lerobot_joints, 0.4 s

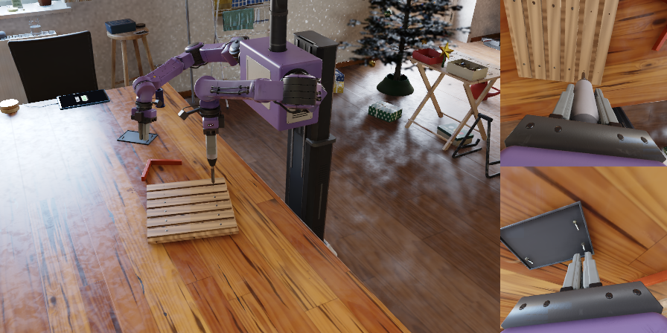R joints 54 68 113 104 52 84 147, 507 -314 33, 15 14 -98, -68 73 -1, 8. L joints 131 52 56 129 82 90 22, 387 168 195, 1 0 -100, -32 -95 0, 37. Torso joints 703. Base. Camera 883 1519 987, -37 -77 -52, -90 43 0
{"right_j1.pos": 54.2, "right_j2.pos": 68.0, "right_j3.pos": 112.6, "right_j4.pos": 103.6, "right_j5.pos": 52.5, "right_j6.pos": 83.7, "right_j7.pos": 146.8, "right_grip.pos": 9, "left_j1.pos": 130.8, "left_j2.pos": 51.9, "left_j3.pos": 56.4, "left_j4.pos": 128.6, "left_j5.pos": 82.1, "left_j6.pos": 89.7, "left_j7.pos": 22.0, "left_grip.pos": 39, "t1.pos": 702.8, "forward.pos": 0.0, "left.pos": 0.0, "turn_left.pos": 0.0}

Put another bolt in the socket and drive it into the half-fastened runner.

{"right_j1.pos": 54.2, "right_j2.pos": 68.0, "right_j3.pos": 112.6, "right_j4.pos": 103.7, "right_j5.pos": 52.5, "right_j6.pos": 83.7, "right_j7.pos": 146.8, "right_grip.pos": 10, "left_j1.pos": 129.8, "left_j2.pos": 51.2, "left_j3.pos": 56.2, "left_j4.pos": 128.4, "left_j5.pos": 81.7, "left_j6.pos": 88.6, "left_j7.pos": 22.8, "left_grip.pos": 29, "t1.pos": 702.9, "forward.pos": 0.1, "left.pos": 0.0, "turn_left.pos": 0.0}
